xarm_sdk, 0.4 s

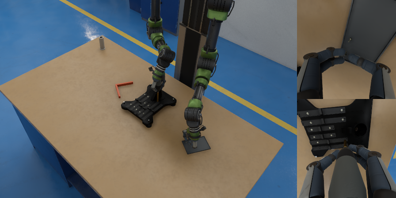R 343 58 173, -5 -3 -100, -100 -1 5, 19, tips 0 -22 144, 12 13 146, -12 14 147. L 436 395 21, -10 -24 -97, 35 90 -26, 6, tips 0 12 129, 12 -11 130, -12 -11 131. Base. Camera 1298 857 1330, -52 -48 -71, -69 72 2
right.set_servo_cartesian([342.6, 58.2, 173.0, 177.1, -1.5, -89.5])
right.set_gripper_position(127)
right.move_thumb(0.0, -22.4, 144.1)
right.move_index(11.5, 13.2, 146.0)
right.move_middle(-11.5, 14.0, 146.9)
left.set_servo_cartesian([436.0, 395.1, 20.7, -164.8, -0.1, 159.0])
left.set_gripper_position(43)
left.move_thumb(0.0, 12.4, 129.3)
left.move_index(11.5, -11.0, 130.4)
left.move_middle(-11.5, -11.2, 130.7)
base.move(0.0, 0.0, 0.0)

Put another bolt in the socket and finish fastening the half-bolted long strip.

right.set_servo_cartesian([343.0, 57.3, 168.4, 177.1, -1.5, -89.5])
right.set_gripper_position(27)
right.move_thumb(0.0, 0.3, 134.2)
right.move_index(11.5, -4.1, 137.6)
right.move_middle(-11.5, -6.6, 137.5)
left.set_servo_cartesian([435.9, 395.0, 20.8, -164.8, -0.1, 159.0])
left.move_thumb(0.0, 12.4, 129.2)
left.move_index(11.5, -11.1, 130.3)
left.move_middle(-11.5, -11.4, 130.6)
